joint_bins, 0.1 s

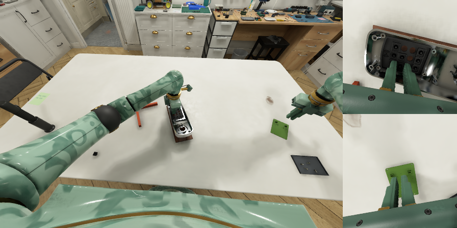R joints 55 52 -27 53 92 -114 -127, 516 -574 831, 0 1 -100, -49 -87 0, 8. L joints 63 3 -61 67 86 -119 19, 537 22 796, 0 0 -100, -96 -29 0, 14. Torso joints 287. Base. Camera 159 5 1311, 57 4 -82, 7 -100 0

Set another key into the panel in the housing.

128 128 128 128 128 128 128 20 128 128 128 128 128 128 128 22 128 128 128 128
